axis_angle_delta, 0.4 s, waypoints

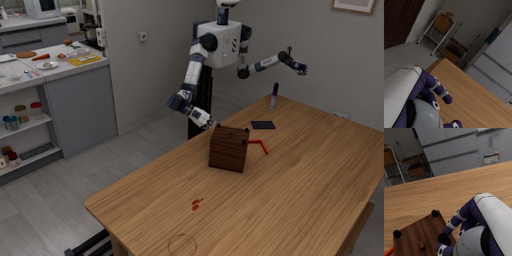R 504 -593 283, 19 77 -61, 97 -24 1, 5, tips 15 33 124, 15 61 125, 7 44 70, -10 41 62, -21 40 56. L 498 383 269, 60 -72 -34, -77 -64 1, 15, tips 15 -26 124, 15 -68 125, 6 -44 74, -10 -40 66, -21 -39 59. Base. Camera 1313 -1642 1065, -57 62 -53, 73 69 2

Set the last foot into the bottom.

right position: 0.0 -0.2 -0.1; rotation: 0.85 -0.43 -0.29 0.2; gripper: 0.0; thumb: 0.1 0.3 0.0; index: 0.0 -0.3 -0.1; middle: 0.0 0.0 0.0; ring: 0.0 0.0 -0.1; little: 0.0 0.0 0.0
left position: 0.0 -0.2 0.1; rotation: 0.96 0.06 0.27 0.1; gripper: 1.5; thumb: 0.0 0.0 0.0; index: 0.0 0.0 0.0; middle: 0.0 0.0 -0.1; ring: 0.0 0.0 0.0; little: 0.0 0.1 0.0
base: 0.0 -0.1 -0.1
